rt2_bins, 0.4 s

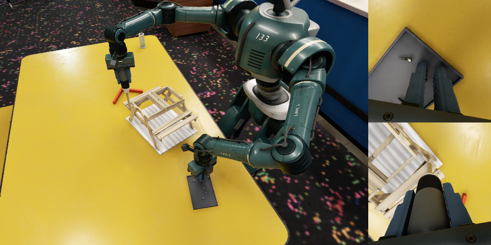R 581 -215 261, 0 0 -100, 98 -18 0, 36. L 398 219 15, 0 0 -100, -96 -29 0, 12. Base. Camera 667 712 885, -26 -66 -70, -93 37 0

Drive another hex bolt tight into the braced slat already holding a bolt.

0 128 128 128 128 128 128 255 128 127 128 128 128 128 255 128 128 128
